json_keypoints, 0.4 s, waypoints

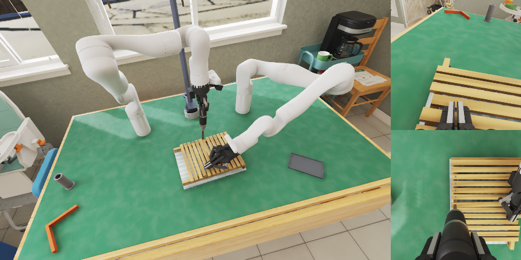R 281 21 264, 0 0 -100, 100 7 0, 36. L 456 -1 69, 7 -86 -50, -97 -17 15, 3. Camera 908 -95 795, -69 8 -72, 21 97 -10
{"right": {"points": [281.3, 20.9, 384.3, 253.4, 18.9, 264.3, 309.2, 23.1, 264.3]}, "left": {"points": [448.1, 102.1, 129.0, 445.4, -3.3, 70.6, 467.6, 0.5, 67.2]}}

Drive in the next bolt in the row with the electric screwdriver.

{"right": {"points": [281.4, 20.2, 388.4, 258.2, 18.2, 268.4, 304.8, 21.6, 268.4]}, "left": {"points": [448.2, 102.0, 127.5, 443.1, -3.5, 69.0, 469.5, 0.9, 65.0]}}
